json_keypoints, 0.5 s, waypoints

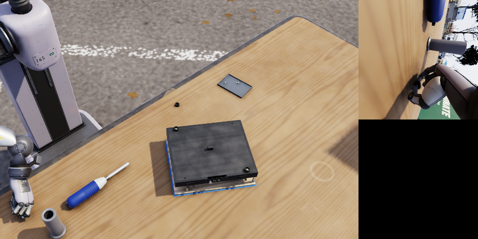R 528 -359 768, -2 -67 -74, 100 1 -4, 5, tips 15 25 90, 15 50 92, 5 36 58, -9 34 51. Base. Camera 1205 -333 1788, -48 43 -77, 66 75 1
{"arm": {"points": [530.3, -277.8, 856.6, 515.1, -358.7, 768.4, 540.5, -358.5, 767.5], "thumb": [15.0, 25.2, 90.2], "index": [15.4, 50.1, 92.1], "middle": [5.4, 36.4, 57.8], "ring": [-8.5, 34.5, 50.7]}, "base": [0.0, 0.0, 0.000]}

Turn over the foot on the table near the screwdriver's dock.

{"arm": {"points": [531.8, -319.7, 882.9, 516.8, -356.8, 769.3, 538.6, -356.4, 768.3], "thumb": [14.3, 26.3, 90.5], "index": [15.9, 46.6, 90.6], "middle": [5.4, 36.4, 58.4], "ring": [-8.5, 34.7, 51.3]}, "base": [0.1, 0.1, 0.000]}
